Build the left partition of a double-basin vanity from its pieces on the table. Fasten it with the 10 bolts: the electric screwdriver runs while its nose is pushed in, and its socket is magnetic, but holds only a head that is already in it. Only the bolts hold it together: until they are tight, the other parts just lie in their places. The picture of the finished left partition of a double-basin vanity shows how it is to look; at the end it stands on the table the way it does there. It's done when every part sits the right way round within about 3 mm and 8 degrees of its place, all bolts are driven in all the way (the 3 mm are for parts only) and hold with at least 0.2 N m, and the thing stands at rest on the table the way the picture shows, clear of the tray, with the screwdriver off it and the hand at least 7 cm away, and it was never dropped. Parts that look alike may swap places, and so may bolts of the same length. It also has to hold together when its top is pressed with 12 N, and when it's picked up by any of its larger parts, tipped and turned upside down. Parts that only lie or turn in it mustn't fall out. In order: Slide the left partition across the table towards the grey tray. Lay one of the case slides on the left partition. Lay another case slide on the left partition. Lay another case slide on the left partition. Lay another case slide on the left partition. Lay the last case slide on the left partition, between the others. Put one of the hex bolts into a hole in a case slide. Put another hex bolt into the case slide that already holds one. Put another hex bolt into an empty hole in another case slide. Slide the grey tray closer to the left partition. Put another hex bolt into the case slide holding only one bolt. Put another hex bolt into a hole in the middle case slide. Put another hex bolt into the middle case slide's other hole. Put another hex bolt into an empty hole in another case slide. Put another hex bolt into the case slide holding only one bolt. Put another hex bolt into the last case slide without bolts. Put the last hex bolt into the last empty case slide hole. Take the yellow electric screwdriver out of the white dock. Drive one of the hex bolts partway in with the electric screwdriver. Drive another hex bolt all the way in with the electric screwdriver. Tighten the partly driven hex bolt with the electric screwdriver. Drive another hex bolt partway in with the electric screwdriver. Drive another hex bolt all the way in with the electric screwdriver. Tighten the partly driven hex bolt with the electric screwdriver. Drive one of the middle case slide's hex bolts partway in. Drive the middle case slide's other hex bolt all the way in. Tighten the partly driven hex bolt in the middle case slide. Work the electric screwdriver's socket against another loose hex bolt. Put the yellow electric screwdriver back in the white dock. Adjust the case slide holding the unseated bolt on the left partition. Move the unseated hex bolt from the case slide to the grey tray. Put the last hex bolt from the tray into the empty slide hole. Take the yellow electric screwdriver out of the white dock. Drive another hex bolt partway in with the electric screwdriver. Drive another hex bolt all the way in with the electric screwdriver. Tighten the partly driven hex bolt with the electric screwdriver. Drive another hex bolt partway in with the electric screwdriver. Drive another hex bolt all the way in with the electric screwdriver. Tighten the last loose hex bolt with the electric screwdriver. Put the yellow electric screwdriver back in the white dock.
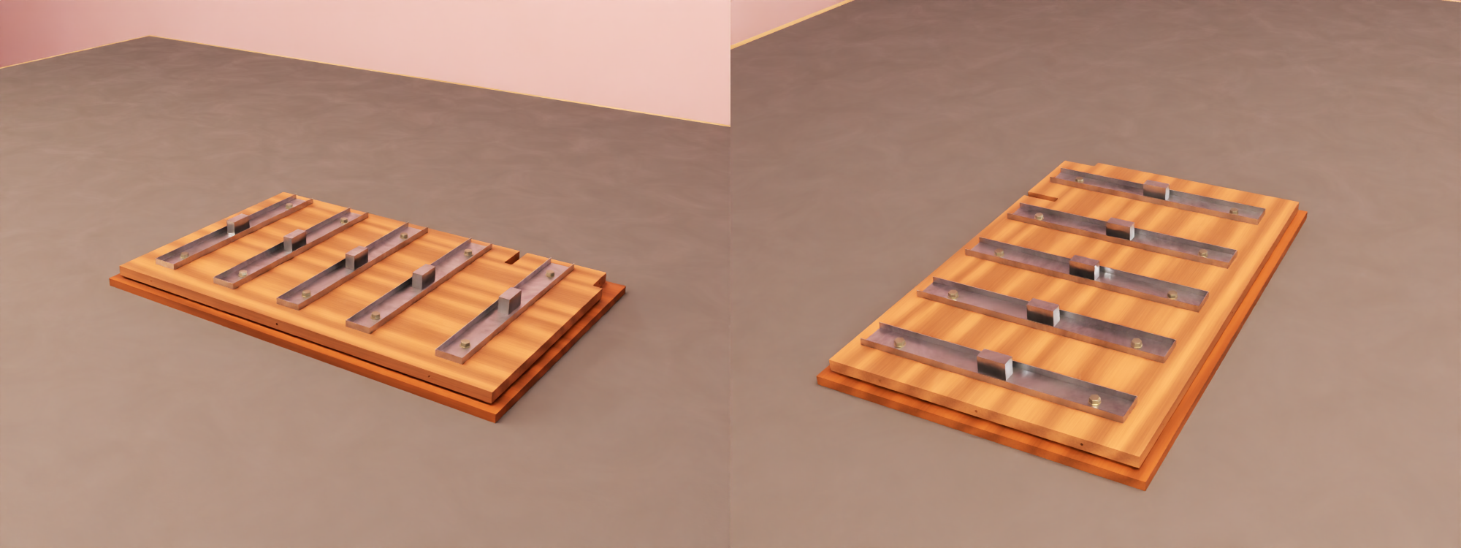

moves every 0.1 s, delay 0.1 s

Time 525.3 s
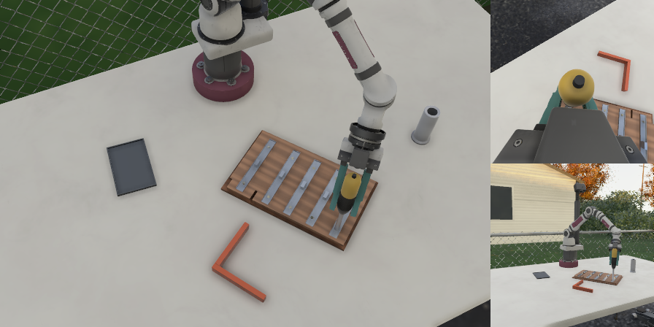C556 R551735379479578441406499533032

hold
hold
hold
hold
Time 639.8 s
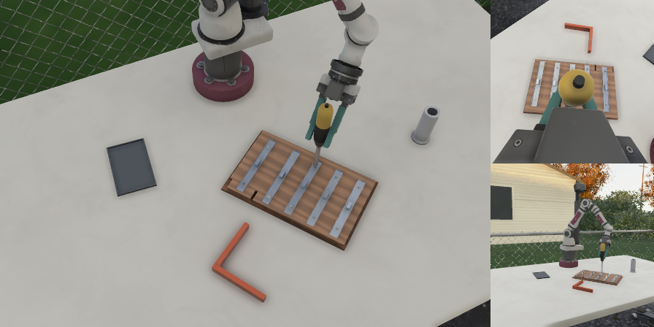C556 R540733421469579446413500549033

R500502500
R501502501
R500503501
hold
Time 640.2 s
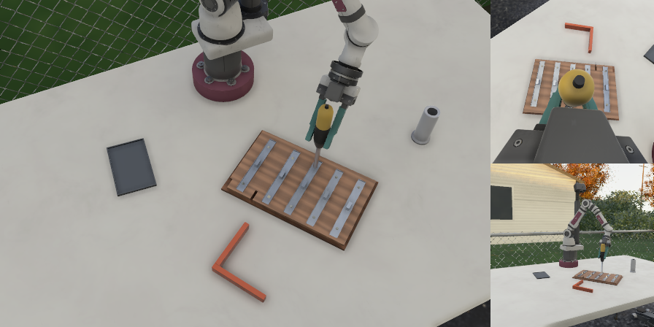C556 R541733421469578446413500549033

hold
R500502501
R500503500
R500503500
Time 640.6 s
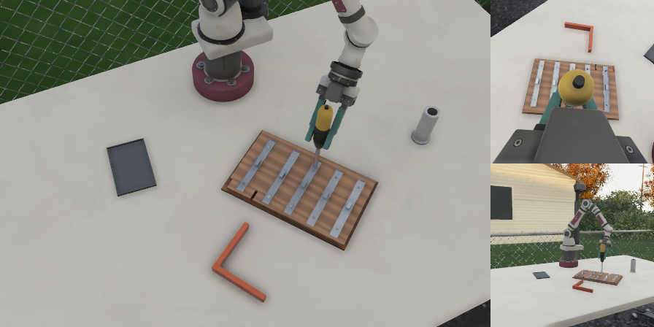C556 R540734421469578446413500549033

R500503500
R500504500
hold
hold
